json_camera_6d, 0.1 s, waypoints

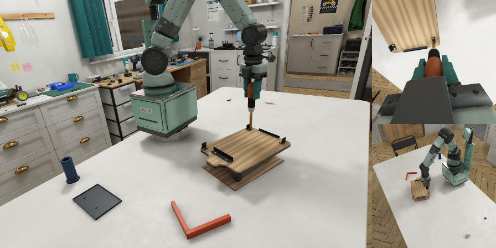R 262 -115 895, 8 91 41, -58 -29 76, 34. Camera 517, -8 -91 -41
{"arm": {"position": [0.262, -0.115, 0.895], "rotation": [-0.814, 0.300, -0.498, -0.575, -0.293, 0.764], "gripper": 0.034}}

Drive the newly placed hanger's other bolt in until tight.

{"arm": {"position": [0.262, -0.118, 0.894], "rotation": [-0.810, 0.299, -0.505, -0.581, -0.289, 0.761], "gripper": 0.024}}
